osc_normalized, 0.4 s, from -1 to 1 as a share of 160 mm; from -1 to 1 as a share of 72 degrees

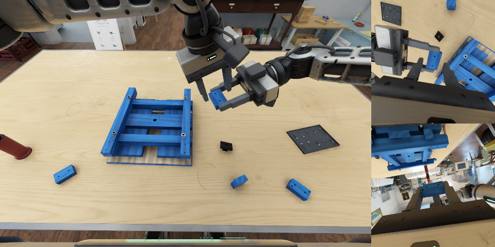R 398 -87 201, -24 91 -34, -97 -25 0, 50. L 396 -75 229, 8 -33 -94, -24 91 -34, 49. Base. Head 0 52. Camera 115 0 458, 61 0 -79, 0 -100 0

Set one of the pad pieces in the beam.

[0.000, 0.000, 0.000, 0.000, 0.000, 0.000, 0.28, 0.004, -0.044, -0.115, 0.000, 0.000, 0.000, 0.11, 0.000, 0.000, 0.000, 0.000, 0.000]
